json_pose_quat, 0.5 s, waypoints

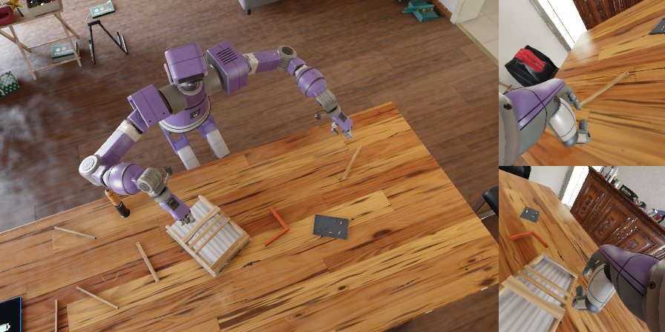R 483 -299 1024, 0 0 -100, 97 26 0, 14, tips 18 27 107, 17 67 108, 6 44 74, -10 40 66. L 466 529 842, 0 0 -100, -91 -41 0, 13, tips 17 -27 106, 17 -66 108, 7 -44 74, -10 -41 66. Base. Camera 1211 -385 2397, -47 26 -84, 57 82 -7
{"right": {"position": [0.483, -0.299, 1.024], "rotation": [0.002, -0.609, -0.793, -0.001], "gripper": 0.014, "thumb": [0.018, 0.027, 0.107], "index": [0.017, 0.067, 0.108], "middle": [0.006, 0.044, 0.074], "ring": [-0.010, 0.040, 0.066]}, "left": {"position": [0.466, 0.529, 0.842], "rotation": [0.001, 0.841, -0.542, 0.000], "gripper": 0.013, "thumb": [0.017, -0.027, 0.106], "index": [0.017, -0.066, 0.108], "middle": [0.007, -0.044, 0.074], "ring": [-0.010, -0.041, 0.066]}, "base": [0.000, 0.000, 0.000]}

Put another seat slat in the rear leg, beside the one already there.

{"right": {"position": [0.483, -0.300, 1.024], "rotation": [0.003, -0.609, -0.793, -0.001], "gripper": 0.013, "middle": [0.006, 0.043, 0.073], "ring": [-0.010, 0.041, 0.065]}, "left": {"index": [0.017, -0.067, 0.108]}, "base": [0.014, 0.054, 0.002]}
